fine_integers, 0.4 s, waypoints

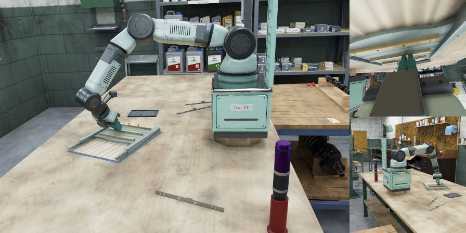R 502 -8 803, -23 -63 -74, 94 -35 0, 6. Camera 81 1213 1284, 13 -93 -33, -99 -12 -5
50194,-760,80344,21340,14903,-8224,612

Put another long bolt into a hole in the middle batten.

50199,-760,79981,21339,14905,-8222,361
